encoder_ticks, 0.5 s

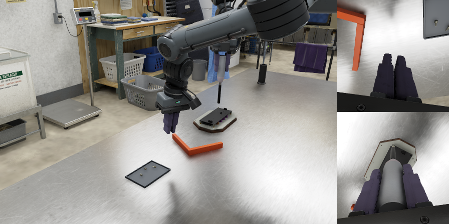R joints 92 22 -115 126 -69 -12 90, 306 -90 205, 0 0 -100, -98 -20 0, 32. L joints 56 54 -81 95 -61 -20 70, 466 287 101, 13 -11 -99, 79 61 4, 7. Torso joints 513. Base. Camera 349 1130 513, 13 -91 -39, -99 -14 0
3098,2299,740,3486,1262,1908,3076,32,2682,2659,1123,3127,1354,1818,2845,7,513,0,0,2048

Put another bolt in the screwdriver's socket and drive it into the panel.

3099,2300,741,3487,1261,1909,3076,0,2630,2678,1163,2998,1444,1863,2905,8,513,0,0,2048
